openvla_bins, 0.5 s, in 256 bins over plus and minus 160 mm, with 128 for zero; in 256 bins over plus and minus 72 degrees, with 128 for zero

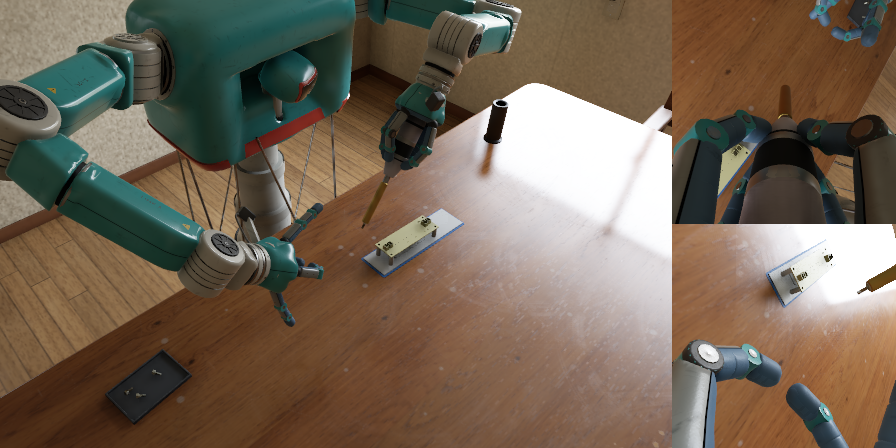R -45 67 913, 56 7 83, 79 24 -56, 10, tips 0 -12 111, 96 0 109, 0 12 111, -96 0 108. L 102 -110 940, -42 89 21, -63 -11 -77, 27, tips 0 21 121, 20 0 122, 0 -20 122, -20 0 122. Base. Camera 816, 1 -74 -67

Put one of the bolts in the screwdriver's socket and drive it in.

77 157 122 85 106 97 20 128 128 128 128 128 128 128 128 128 128 128 128 130 129 155 161 90 103 24 128 128 128 128 128 128 128 128 128 128 128 128 128 128 128
